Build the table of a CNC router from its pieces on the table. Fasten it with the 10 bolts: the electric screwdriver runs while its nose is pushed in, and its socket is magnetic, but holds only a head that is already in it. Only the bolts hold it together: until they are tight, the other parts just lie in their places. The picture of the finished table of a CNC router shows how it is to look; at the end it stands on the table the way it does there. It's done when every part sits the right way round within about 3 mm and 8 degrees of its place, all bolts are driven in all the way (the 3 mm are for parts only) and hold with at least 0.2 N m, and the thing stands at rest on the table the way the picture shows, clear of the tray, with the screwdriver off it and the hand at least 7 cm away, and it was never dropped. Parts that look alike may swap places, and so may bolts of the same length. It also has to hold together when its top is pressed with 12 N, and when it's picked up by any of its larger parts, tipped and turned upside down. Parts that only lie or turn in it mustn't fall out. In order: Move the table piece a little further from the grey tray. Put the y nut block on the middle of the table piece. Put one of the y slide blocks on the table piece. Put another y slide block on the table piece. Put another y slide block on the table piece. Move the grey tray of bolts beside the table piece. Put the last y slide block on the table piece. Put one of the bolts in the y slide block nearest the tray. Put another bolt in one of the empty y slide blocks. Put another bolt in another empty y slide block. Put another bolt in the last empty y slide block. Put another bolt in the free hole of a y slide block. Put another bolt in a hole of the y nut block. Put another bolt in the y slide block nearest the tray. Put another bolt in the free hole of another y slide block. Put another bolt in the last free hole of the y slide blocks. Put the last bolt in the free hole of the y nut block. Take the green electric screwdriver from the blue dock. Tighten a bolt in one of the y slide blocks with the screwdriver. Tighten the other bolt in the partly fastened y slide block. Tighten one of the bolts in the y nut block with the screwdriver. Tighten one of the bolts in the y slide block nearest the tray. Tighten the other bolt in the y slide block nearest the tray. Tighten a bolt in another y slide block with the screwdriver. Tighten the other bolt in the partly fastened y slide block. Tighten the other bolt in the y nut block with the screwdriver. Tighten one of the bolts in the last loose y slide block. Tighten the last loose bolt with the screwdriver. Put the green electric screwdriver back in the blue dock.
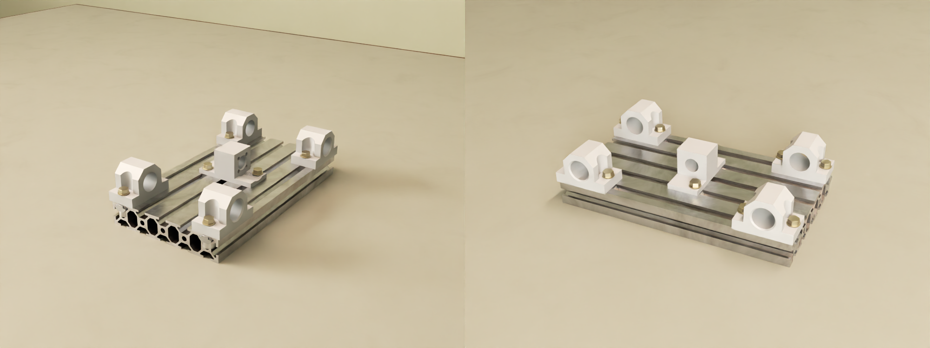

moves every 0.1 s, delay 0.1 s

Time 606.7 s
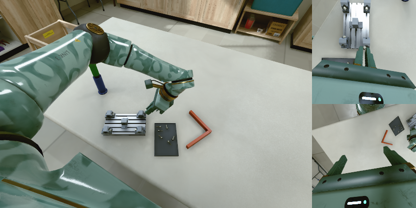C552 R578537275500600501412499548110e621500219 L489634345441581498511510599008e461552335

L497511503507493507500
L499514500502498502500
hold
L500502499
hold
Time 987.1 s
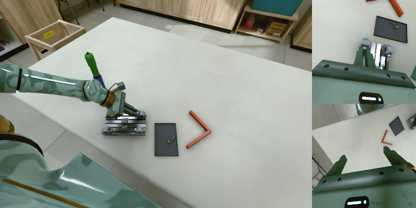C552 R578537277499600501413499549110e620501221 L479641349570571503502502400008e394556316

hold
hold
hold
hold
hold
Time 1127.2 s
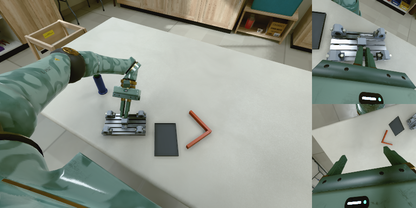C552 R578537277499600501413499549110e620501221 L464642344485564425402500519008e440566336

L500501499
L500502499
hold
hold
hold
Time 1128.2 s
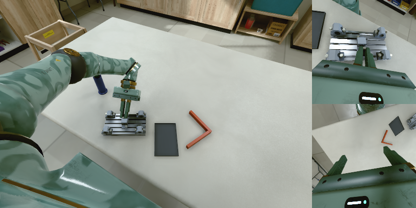C552 R578537277499600501413499549110e620501221 L464643344486564425402500519008e440566335

hold
hold
hold
hold
hold
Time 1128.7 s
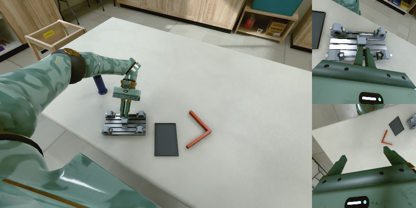C552 R578537277499600501413499549110e620501221 L464643344486564425402500519008e440566335

hold
hold
hold
hold
hold
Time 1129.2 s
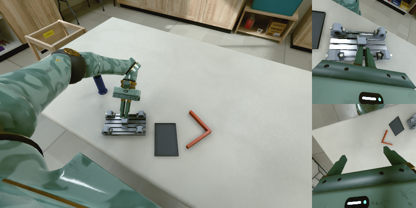C552 R578537277499600501413499549110e620501221 L464643344486564425402500519008e440566335

hold
hold
hold
hold
hold
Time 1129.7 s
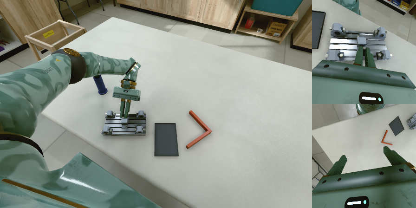C552 R578537277499600501413499549110e620501221 L464643344486564425402500519008e440566335

hold
hold
hold
hold
hold
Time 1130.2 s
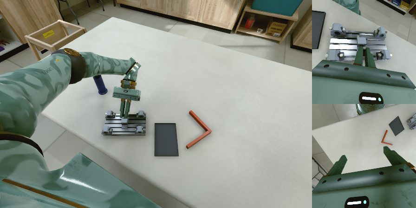C552 R578537277499600501413499549110e620501221 L464643344486564425402500519008e440566335

hold
hold
hold
hold
hold
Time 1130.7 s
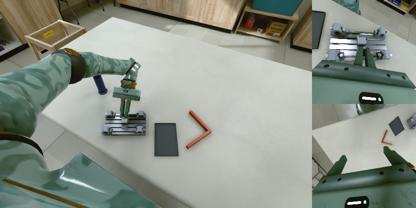C552 R578537277499600501413499549110e620501221 L464643344486564425402500519008e440566335

hold
hold
hold
hold
hold
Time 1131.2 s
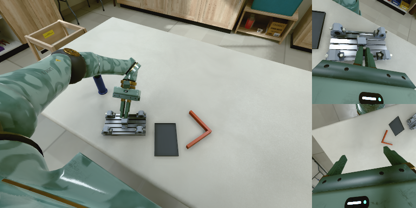C552 R578537277499600501413499549110e620501221 L464643344486564425402500519008e440566335

hold
hold
hold
hold
hold
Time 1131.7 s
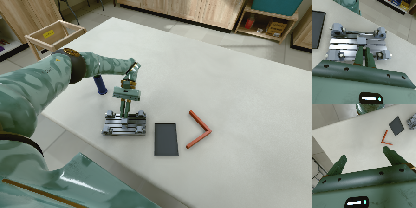C552 R578537277499600501413499549110e620501221 L464643344486564425402500519008e440566335

hold
hold
hold
hold
hold
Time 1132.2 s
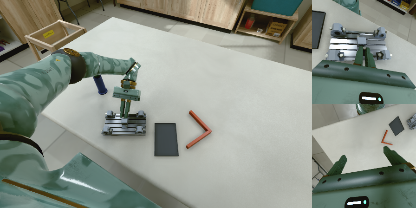C552 R578537277499600501413499549110e620501221 L464643344486564425402500519008e440566335

hold
hold
hold
hold
hold
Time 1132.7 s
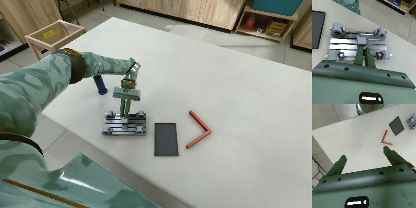C552 R578537277499600501413499549110e620501221 L464643344486564425402500519008e440566335

hold
hold
hold
hold
hold
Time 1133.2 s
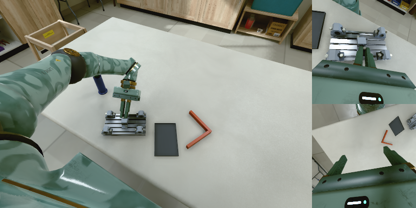C552 R578537277499600501413499549110e620501221 L464643344486564425402500519008e440566335

hold
hold
hold
hold
hold
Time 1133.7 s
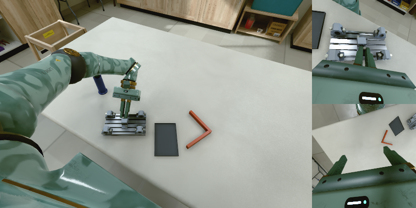C552 R578537277499600501413499549110e620501221 L464643344486564425402500519008e440566335

hold
hold
hold
hold
hold
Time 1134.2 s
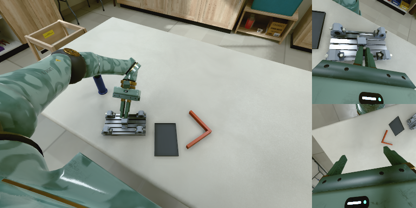C552 R578537277499600501413499549110e620501221 L464643344486564425402500519008e440566335

hold
hold
hold
hold
hold
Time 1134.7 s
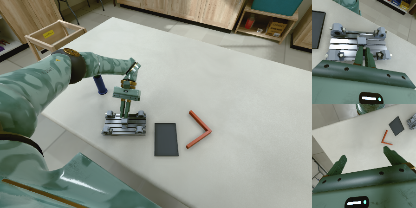C552 R578537277499600501413499549110e620501221 L464643344486564425402500519008e440566335

hold
hold
hold
hold
hold
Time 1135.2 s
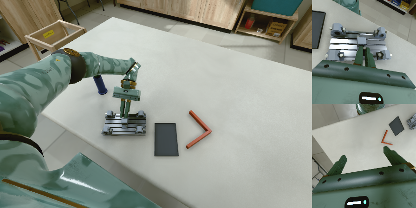C552 R578537277499600501413499549110e620501221 L464643344486564425402500519008e440566335

hold
hold
hold
hold
hold
